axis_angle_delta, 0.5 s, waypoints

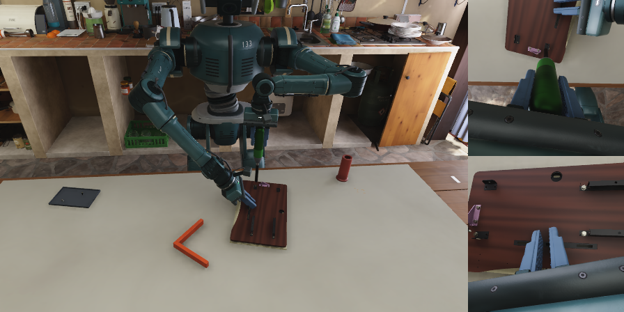R 451 54 791, 1 65 -76, 100 -1 1, 12. L 346 85 978, 0 0 -100, -21 -98 -1, 32. Base. Camera 1277 -111 1543, -83 10 -55, 10 99 2

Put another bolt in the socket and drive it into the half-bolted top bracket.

right position: -0.1 0.0 -0.3; rotation: -0.61 0.70 0.36 0.2; gripper: 1.2
left position: 0.8 -0.4 -0.9; rotation: -0.78 0.35 0.52 0.4; gripper: 0.0
base: 0.0 0.0 0.0
